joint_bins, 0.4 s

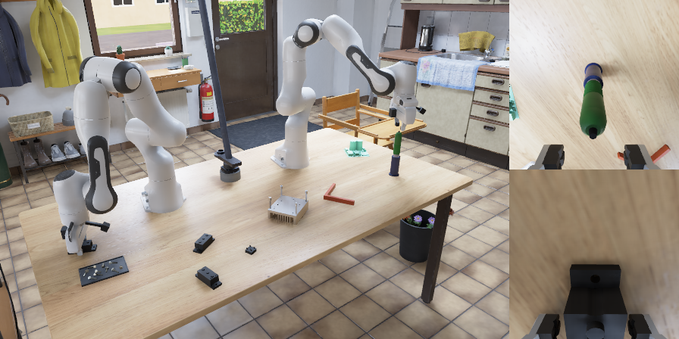R joints -52 22 -11 152 32 8 18, 189 -734 19, 0 0 -100, 92 -39 0, 56. L joints -18 -4 -18 137 -2 47 25, 453 647 248, 0 0 -100, 87 -50 0, 49. Camera 1548 -870 845, -76 50 -41, 56 83 -3

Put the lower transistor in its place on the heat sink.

128 128 128 128 128 128 129 1 128 128 128 128 128 128 128 156
